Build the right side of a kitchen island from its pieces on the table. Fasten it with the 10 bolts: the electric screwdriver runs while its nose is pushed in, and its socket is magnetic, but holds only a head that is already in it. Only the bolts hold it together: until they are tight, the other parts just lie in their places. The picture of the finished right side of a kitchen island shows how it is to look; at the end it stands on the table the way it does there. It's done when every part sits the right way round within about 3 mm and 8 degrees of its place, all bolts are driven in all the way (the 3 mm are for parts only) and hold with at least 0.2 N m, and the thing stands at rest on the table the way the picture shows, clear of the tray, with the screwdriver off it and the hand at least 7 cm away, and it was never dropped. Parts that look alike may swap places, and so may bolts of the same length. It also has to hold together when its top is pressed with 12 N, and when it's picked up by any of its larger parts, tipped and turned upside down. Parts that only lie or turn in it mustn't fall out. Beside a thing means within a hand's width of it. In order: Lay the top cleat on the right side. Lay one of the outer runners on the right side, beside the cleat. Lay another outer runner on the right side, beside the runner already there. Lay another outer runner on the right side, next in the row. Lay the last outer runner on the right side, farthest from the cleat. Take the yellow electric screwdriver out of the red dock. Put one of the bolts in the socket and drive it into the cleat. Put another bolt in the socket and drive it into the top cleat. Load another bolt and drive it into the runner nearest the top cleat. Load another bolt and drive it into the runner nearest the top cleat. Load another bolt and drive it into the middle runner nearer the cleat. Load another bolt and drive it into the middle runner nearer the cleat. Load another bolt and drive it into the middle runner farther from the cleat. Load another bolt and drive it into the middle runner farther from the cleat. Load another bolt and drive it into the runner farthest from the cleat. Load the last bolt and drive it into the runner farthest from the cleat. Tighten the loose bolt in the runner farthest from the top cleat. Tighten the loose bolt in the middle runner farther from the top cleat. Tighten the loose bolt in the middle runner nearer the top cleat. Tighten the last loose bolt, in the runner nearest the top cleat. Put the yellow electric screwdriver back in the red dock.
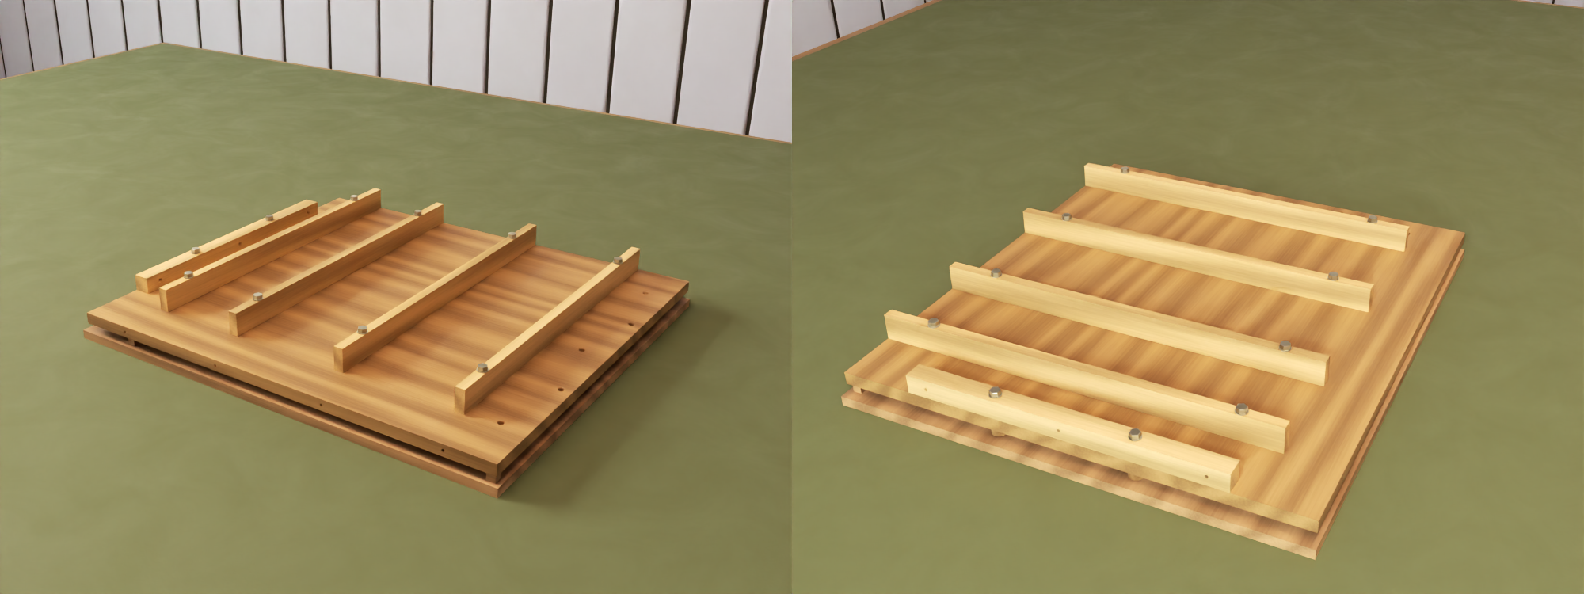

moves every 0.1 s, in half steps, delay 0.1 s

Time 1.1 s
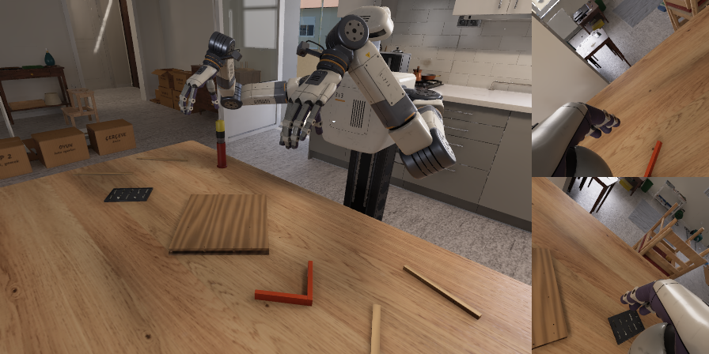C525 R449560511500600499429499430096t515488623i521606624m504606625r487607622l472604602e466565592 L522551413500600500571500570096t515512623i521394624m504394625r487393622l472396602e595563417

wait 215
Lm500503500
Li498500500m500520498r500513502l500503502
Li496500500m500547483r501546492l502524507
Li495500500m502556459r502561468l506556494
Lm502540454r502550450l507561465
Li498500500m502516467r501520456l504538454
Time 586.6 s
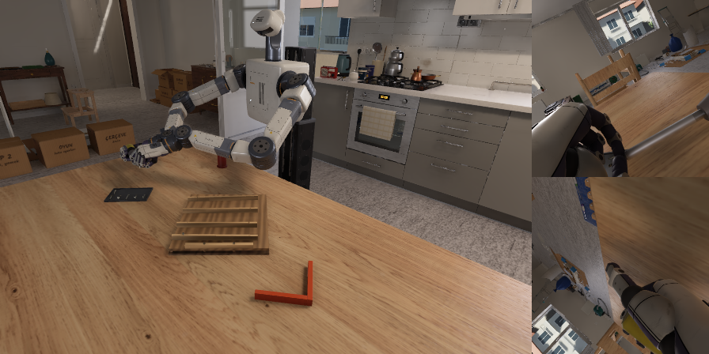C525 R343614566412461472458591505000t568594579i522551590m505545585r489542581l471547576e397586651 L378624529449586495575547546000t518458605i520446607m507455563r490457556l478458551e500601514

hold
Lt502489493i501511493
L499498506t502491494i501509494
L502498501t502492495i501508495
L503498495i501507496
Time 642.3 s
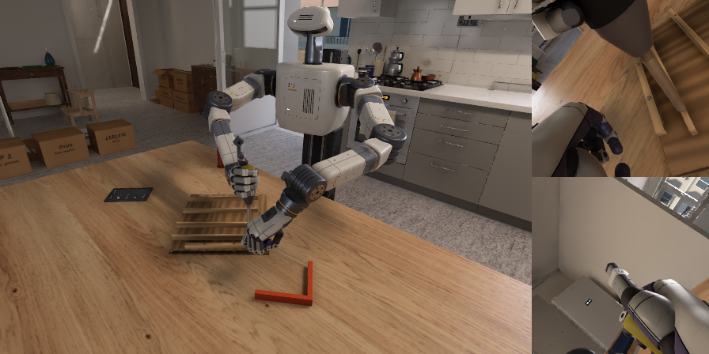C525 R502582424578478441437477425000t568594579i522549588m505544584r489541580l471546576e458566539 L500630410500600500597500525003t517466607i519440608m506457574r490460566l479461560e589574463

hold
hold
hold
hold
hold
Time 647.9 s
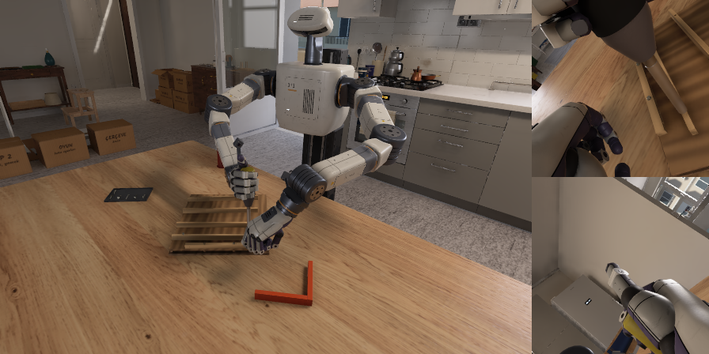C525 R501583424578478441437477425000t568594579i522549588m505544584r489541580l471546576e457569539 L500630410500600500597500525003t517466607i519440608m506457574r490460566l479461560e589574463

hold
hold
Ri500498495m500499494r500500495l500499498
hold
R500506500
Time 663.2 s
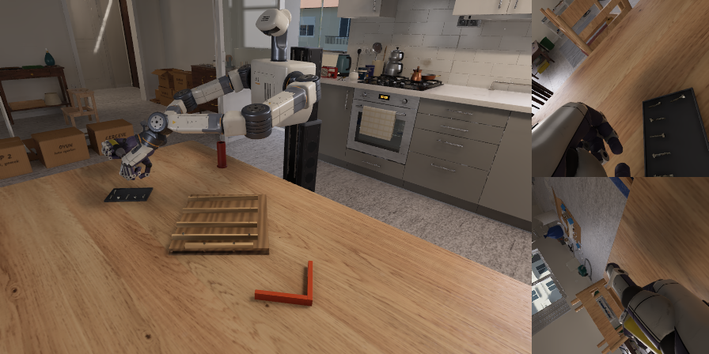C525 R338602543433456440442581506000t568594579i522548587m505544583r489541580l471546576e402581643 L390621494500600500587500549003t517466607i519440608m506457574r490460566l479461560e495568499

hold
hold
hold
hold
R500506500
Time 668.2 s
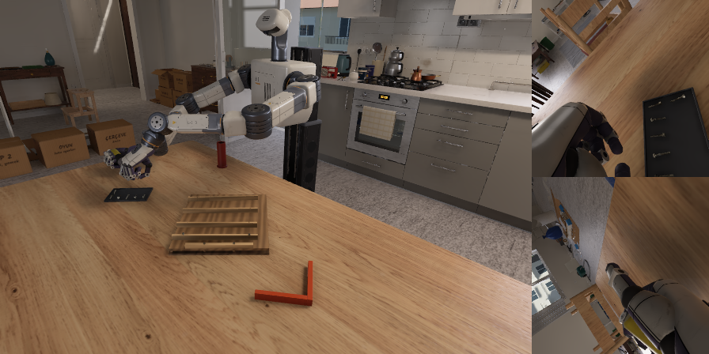C525 R337613544433456440442581506000t568594579i522548587m505544583r489541580l471546576e405587642 L390621494500600500587500549003t517466607i519440608m506457574r490460566l479461560e495568499

L465540508498516504500
L449554514497522507500
L447562515496524509500
L451566515497522507500
L465562508497516505500
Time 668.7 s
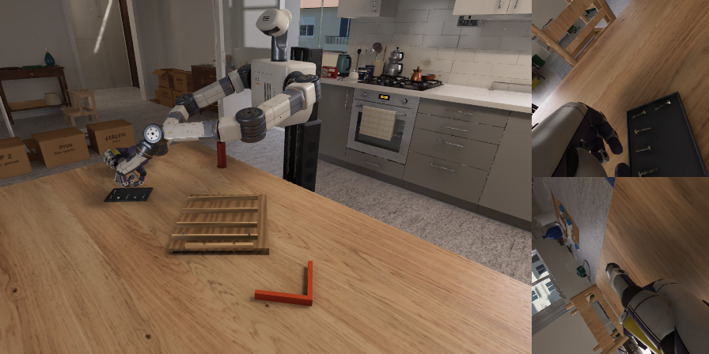C525 R337613544433456440442581506000t568594579i522548587m505544583r489541580l471546576e405587642 L380632496495600498593505535003t517466607i519440608m506457574r490460566l479461560e487575508

L480550504
L493532501
hold
L502504501
hold
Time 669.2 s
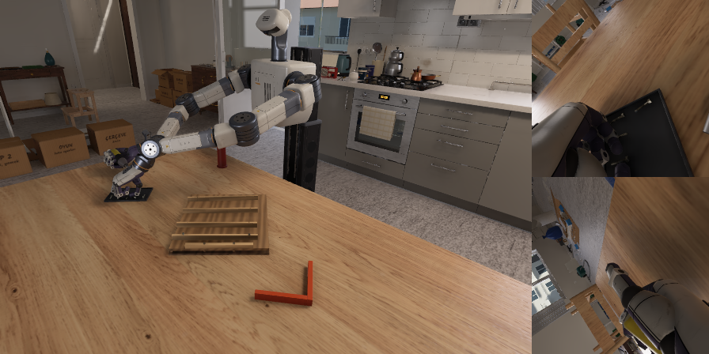C525 R337613544433456440442581506000t568594579i522548587m505544583r489541580l471546576e405587642 L377641497494600498595507531003t517466607i519440608m506457574r490460566l479461560e484578512

hold
L500500500
hold
L500502500
hold
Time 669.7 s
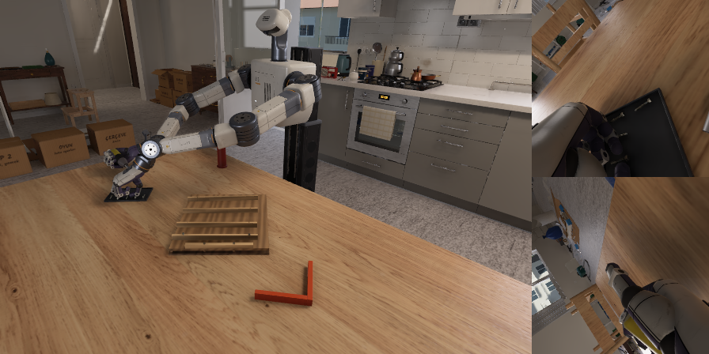C525 R337613544433456440442581506000t568594579i522548587m505544583r489541580l471546576e405587642 L377641497494600498595507531003t517466607i519440608m506457574r490460566l479461560e484578512

Lt500501500
hold
Lt500501500
L500504500t500499500i500501500
Lt500497499i500503498m500500499r500500499l500500499
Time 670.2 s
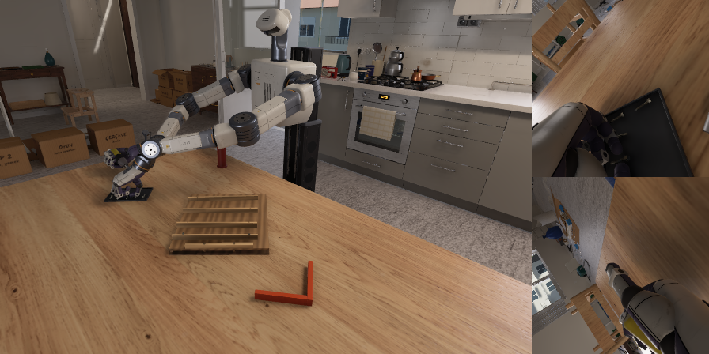C525 R337613544433456440442581506000t568594579i522548587m505544583r489541580l471546576e405587642 L377641497494600498595507531003t517466606i519440608m506457574r490460566l479461560e484578512

Lt501495498i501506497m500500497r500500497l500500497
Lt501495498i501506497l501500497
Lm500500497r500500497
Lt500497499m500500497r500500497l501499498
Li500502500m500500497l500500498
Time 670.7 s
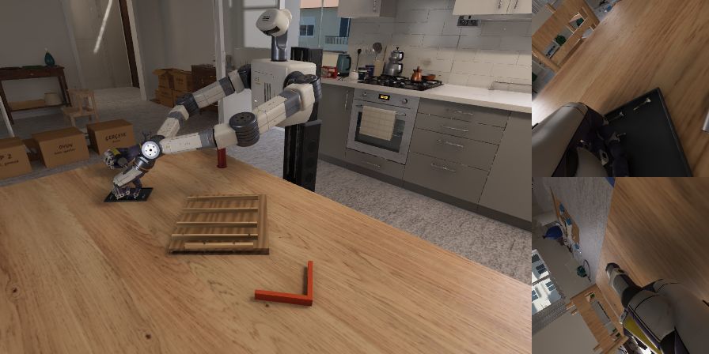C525 R337613544433456440442581506000t568594579i522548587m505544583r489541580l471546576e405587642 L377641497494600498595507531000t518461604i519446605m506457570r490460562l479461556e484579513

Lt500497500m500500497r500500497l500500498
L500502500m500500497r500499497l500500498
Lt500499500i500501500m500500497l500499498
Lt500500501i500501500m500499498
Lt500501501m500499500r500499500l500499500
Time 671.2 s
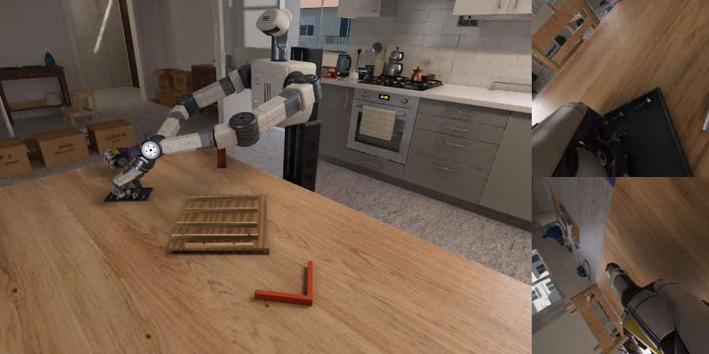C525 R337613544433456440442581506000t568594579i522548587m505544583r489541580l471546576e405587642 L377641497494600498595507531000t518460604i519446606m506456565r490459558l479460553e484579513

L500504500i500500501m500500502r500499501l500500501
Lt500501501m500500503r500500502l500500502
Lm500500504r500500503l500501503
L502502501r500501503
Lt500499500i500501499m500500503
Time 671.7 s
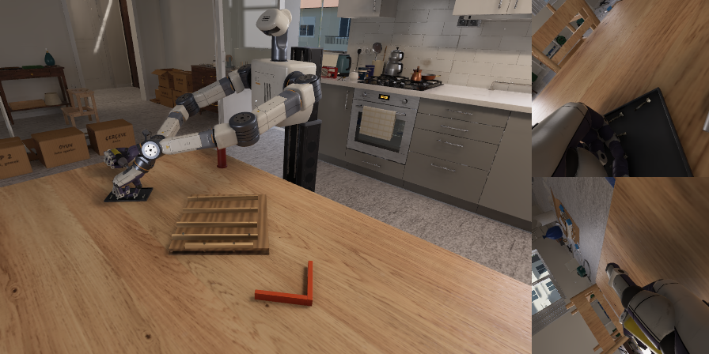C525 R337613544433456440442581506000t568594579i522548587m505544583r489541580l471546576e405587642 L377641497493600498595507531000t518460605i519446607m506456569r490459561l478460555e484579513

Lt500497499i500503499m500500501
L500504500m500500499r500499499l501499499
Lm500500498r500499498
Lm500500498l500499498
hold
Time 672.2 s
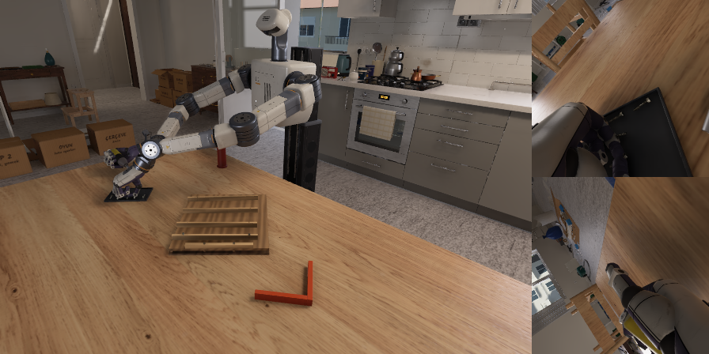C525 R337613544433456440442581505000t568594579i522548587m505544583r489541580l471546576e405587642 L377641497493600498595507531000t518460605i519446607m506456569r490459561l479460555e484579513

L501504498500502500500m500500499
hold
hold
hold
hold
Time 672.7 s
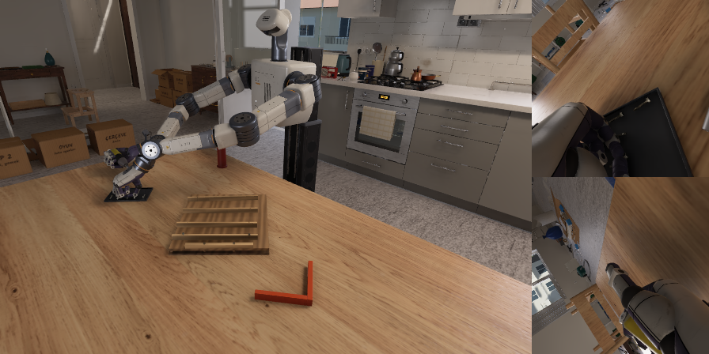C525 R337613544433456440442581505000t568594579i522548587m505544583r489541580l471546576e405587642 L377641497493600498595507530000t518460605i519447607m506456567r490459560l478459554e484579513

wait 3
L500500500
L502494501
L502488501501498503500
L505482504501494507500
L509482515504488515500t500497499i500503498m500500499r500500499
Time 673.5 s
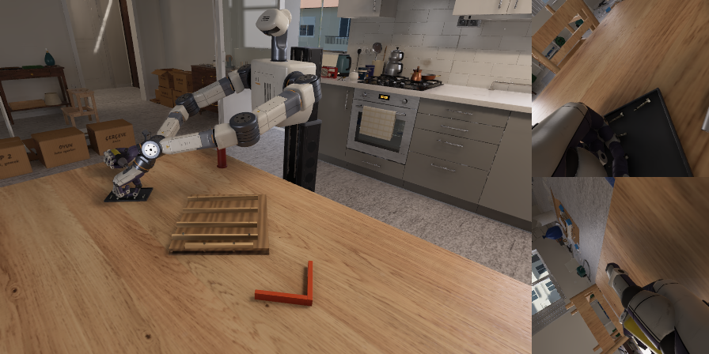C525 R337613544433456440442581506000t568594579i522548587m505544583r489541580l471546576e405587642 L377640497493600498595508531000t518460605i519447607m506456567r490459560l478459554e485578511

L519488526506478525500t501496499i501504498m500500498r499499498l500500499
R500498500 L523496535509470533500t501495498l500500498
L525500540509466537500i501505497m500499498r500499498l500499498
L525498542509464542500t500495497m500499498r500499498
L526498545511464543500m500499498r500499498l500499499
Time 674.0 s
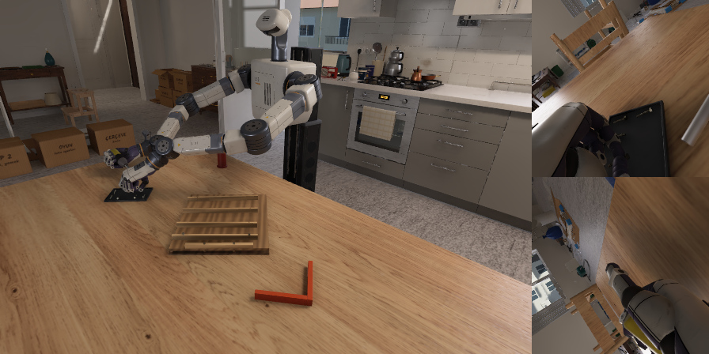C525 R337613544433456440442581506000t568594579i522548587m505544583r489541580l471546576e405587642 L381638504470595499582526550000t518459606i519447607m506456565r490458558l478459552e498588504

L526498545511464543500
L525498542511464543500m500500499l500500499
Ri500498496 L516498542509468537500r500500499
L502496538507476528500
L490494531504486515500
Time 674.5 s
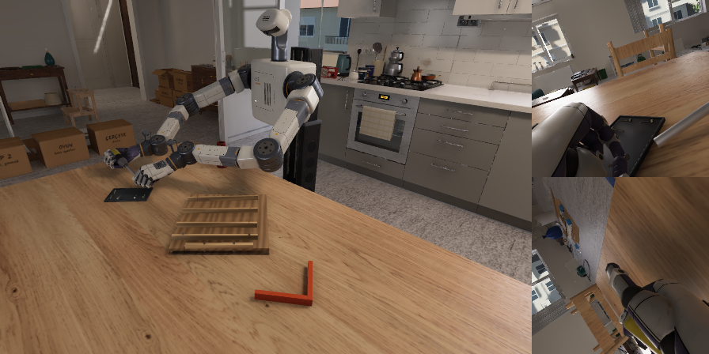C525 R337613544433456440442581506000t568594579i522548587m505544583r489541580l471546576e405587642 L385636514441581494553544572000t518459606i519447607m506455563r490457556l478458551e506605511

L486496520e484504517
L490498511499498502500
L493498506
L496498505
hold
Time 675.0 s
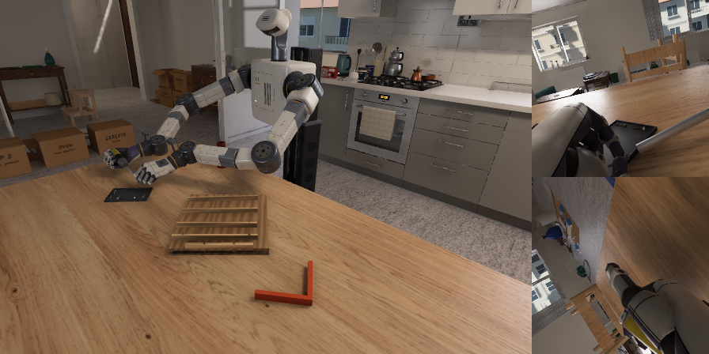C525 R337613544433456440442581506000t568594579i522548587m505544583r489541580l471546576e405587642 L382636518438578492548546575000t518459606i519447607m506455563r490457556l478458551e503605514

hold
L500498500
hold
Lt501495497
L502498501
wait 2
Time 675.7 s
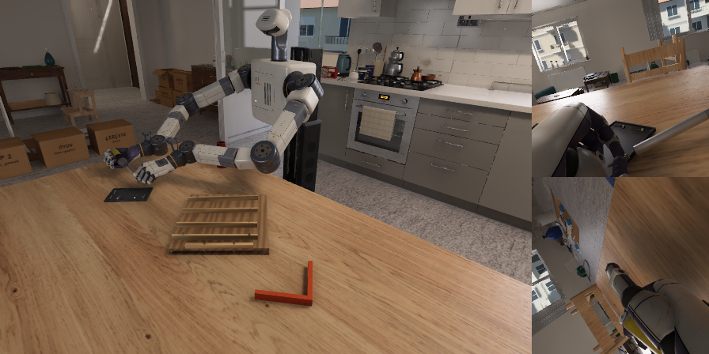C525 R337613544433456440442581506000t568594579i522548587m505544583r489541580l471546576e405587642 L382635519438578492548546575000t518459606i519447607m506455563r490457556l478458551e503605514

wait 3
L500498500t501493496i501507496
L497496503t502488493i503511493
L495494506
L491494509i503512493
L492494507
L493496506
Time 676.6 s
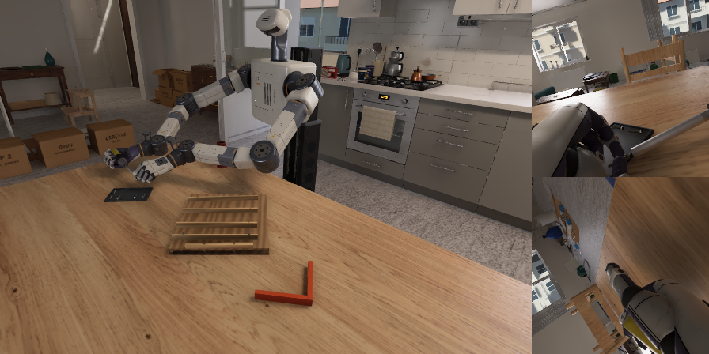C525 R337613544433456440442581506000t568594579i522548587m505544583r489541580l471546576e405587642 L381634520438578492548546575000t518459606i519447608m506455563r490457556l478458551e501605515

L495498506
L494498508t502487492
L492496512
L491494514
L491494515
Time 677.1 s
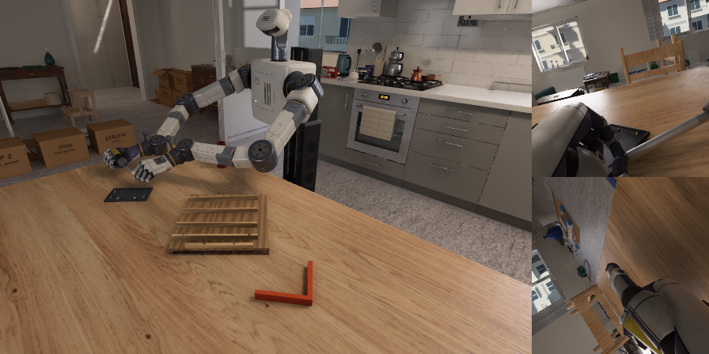C525 R337613545433456440442581506000t568594579i522548587m505544583r489541580l471546576e404587642 L379634521438578492548546575000t517459606i519447608m506455563r490457556l478458551e500605516

L491494515
L491494514
hold
L496496509i503512492
L496496509t503488492
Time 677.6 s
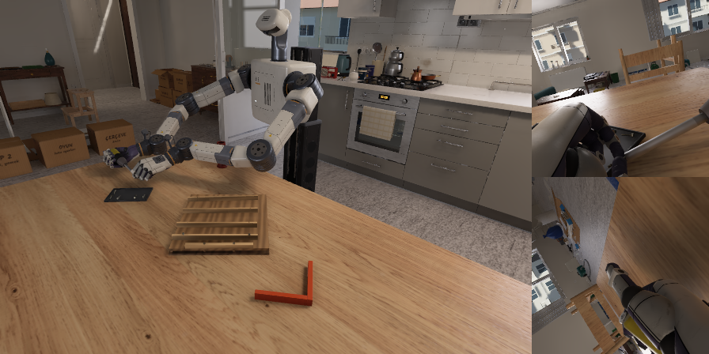C525 R336613545433456440442581506000t568594579i522548587m505544583r489541580l471546576e404586642 L378634522438578492548546575000t517459606i519447608m506455563r490457556l478458551e499605517

R507500494499502497500
hold
hold
R508500493
hold
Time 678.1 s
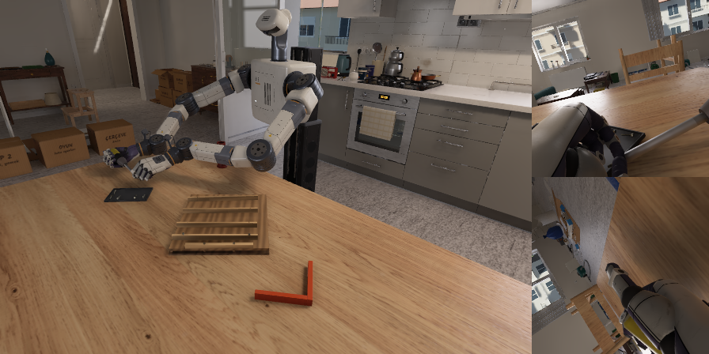C525 R336613545433456440442581506000t568594579i522548587m505544583r489541580l471546576e404586642 L378634522438578492548546575000t517459606i519447608m506455563r490457556l478458551e499605517

hold
hold
Lt503489493i503511492
L499496506t502490494i502509494
L504498502t502492495i502508494
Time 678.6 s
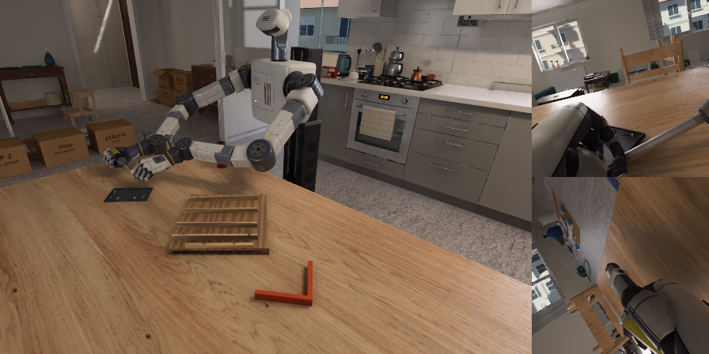C525 R336613545433456440442581506000t568594579i522548587m505544583r489541580l471546576e404586642 L378634522438578492548546575000t517459606i519447608m506455563r490457556l478458551e499605517

L505498498i502508495
L504500495t502494496i501506496
L503500497t500497499i499503499
L503500499t499501500i498499500
L503500497t499503500i499497500
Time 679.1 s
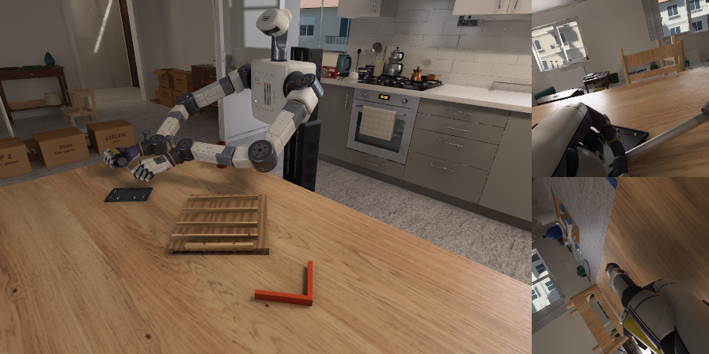C525 R337613544433457440442581506000t568594579i522547587m505544583r489541580l471546576e404587642 L379634521438578492548546575000t518459606i519447608m506455563r490457556l478458551e500605516

L505500498t500505500i500494500
L510494498t500508500i499492500m500499503r500501502l500501501e506494487
L516486499t500506500m500500506r500502506l501502505
L513484500i499497500r500501504l501501504
Lm500500506r500501503l501502504
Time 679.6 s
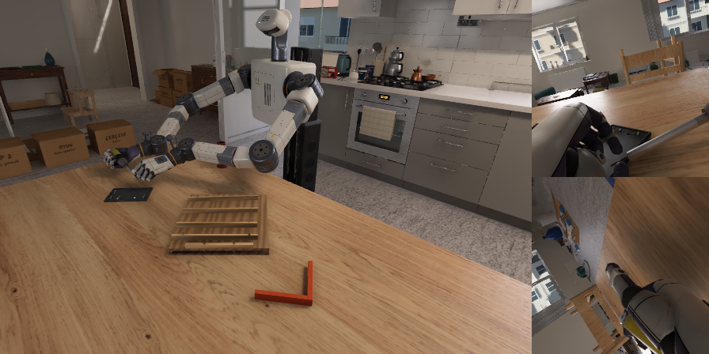C525 R337613544433456440442581506000t568594579i522547587m505544583r489541580l471546576e404587642 L382632520438578492548546575005t517467606i518439608m506455567r490459560l478460554e502605513

Lm500501503r500502504l500501504
Lm500500502l500501504
Lm500500502
Lr500500502
hold
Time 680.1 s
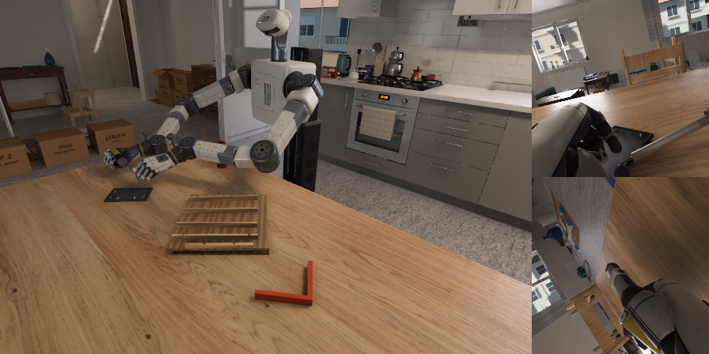C525 R337613544433456440442581506000t568594579i522547587m505544583r489541580l471546576e404587642 L382632521438578492548546575006t517467606i518438608m506456572r490461565l478461559e502605513

Lm500500501r500499501
Lm500501501r500499501
hold
Lm500501501
hold
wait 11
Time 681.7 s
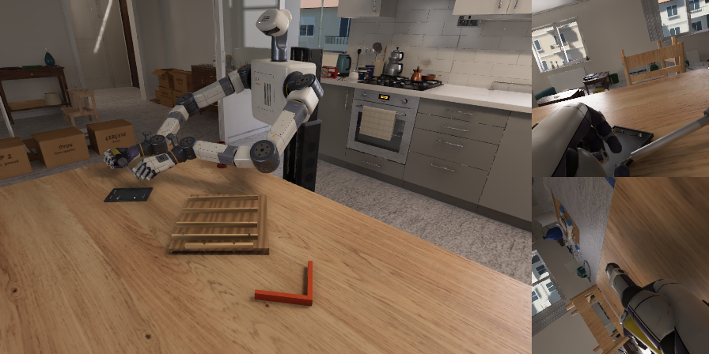C525 R337613544433456440442581506000t568594579i522547587m505544583r489541580l471546576e404587642 L382632521438578492548546575005t517467606i518438608m507457574r490460566l478461559e502605513

hold
hold
hold
hold
hold
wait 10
